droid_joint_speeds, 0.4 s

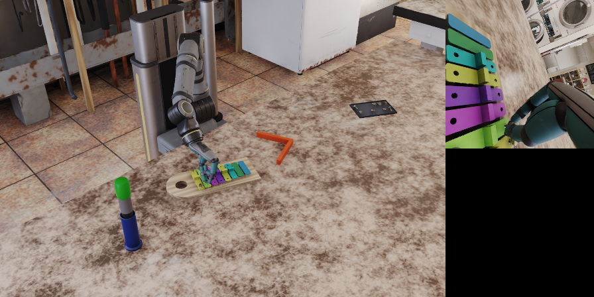R joints 5 -3 -40 114 47 37 -94, 422 -256 38, 20 -29 -94, 97 21 14, 0, tips 13 29 104, 13 48 106, 5 37 60. Torso joints 261. Base. Camera 1343 -957 967, -63 52 -58, 66 75 -3

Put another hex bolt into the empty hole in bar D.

[0.00, -0.02, -0.06, 0.10, 0.32, 0.00, -0.31, 1.00, 0.000, 0.000, 0.000, 0.000, 0.000, 0.000, 0.000, 0.000, 0.000, 0.000, 0.000, 0.000, 0.000]
